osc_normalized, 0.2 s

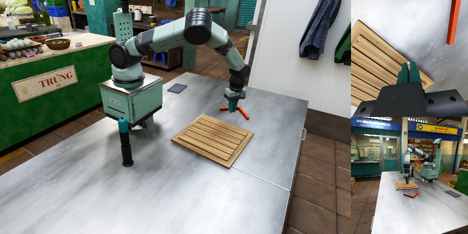R 454 258 99, -2 6 -100, 66 75 3, 6. Camera 711 -725 649, -45 72 -53, 84 54 2

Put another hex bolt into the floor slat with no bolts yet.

[0.229, -0.162, -0.026, 0.074, 0.105, -0.088, 1.00]
